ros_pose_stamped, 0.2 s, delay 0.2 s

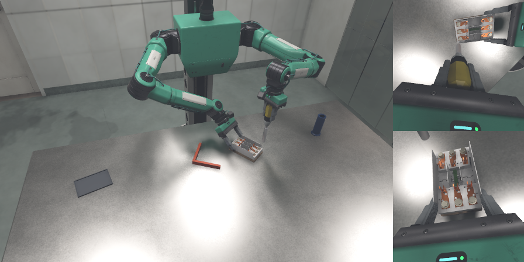R 561 20 27, 59 43 -68, 59 -81 0, 79. L 628 120 225, 0 0 -100, -95 -31 0, 33. Base. Camera 1457 -415 943, -74 19 -65, 25 97 -1
right_pose: {position: {x: 0.5608, y: 0.0195, z: 0.0273}, orientation: {x: -0.872, y: -0.283, z: -0.380, w: 0.124}}
right_gripper: {position: 0.0786}
left_pose: {position: {x: 0.6281, y: 0.1197, z: 0.2249}, orientation: {x: 0.810, y: -0.586, z: 0.002, w: 0.001}}
left_gripper: {position: 0.0331}
base: {forward: 0.0000, left: 0.0000, turn_left: 0.000}

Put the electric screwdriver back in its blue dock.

right_pose: {position: {x: 0.5605, y: 0.0192, z: 0.0197}, orientation: {x: -0.875, y: -0.284, z: -0.373, w: 0.121}}
right_gripper: {position: 0.0688}
left_pose: {position: {x: 0.6120, y: 0.2091, z: 0.2516}, orientation: {x: 0.858, y: -0.514, z: 0.003, w: 0.000}}
left_gripper: {position: 0.0000}
base: {forward: -0.0001, left: 0.0000, turn_left: 0.000}
